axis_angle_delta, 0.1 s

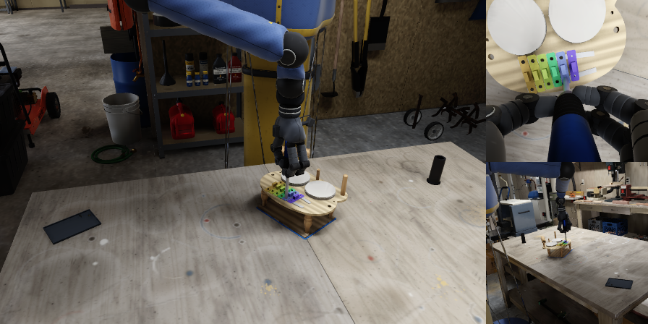R 645 191 189, 4 2 -100, 74 67 5, 9, tips 0 -18 158, 15 15 160, -15 12 160. Base. Camera 1640 344 793, -83 -24 -50, -28 96 0

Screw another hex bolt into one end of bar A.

position: 0.0 0.0 0.1; rotation: -0.63 0.77 0.03 0.1; gripper: 0.1; thumb: 0.0 1.7 -1.1; index: 0.0 -1.8 -1.1; middle: 0.0 -0.9 -0.3
base: 0.0 0.0 0.0
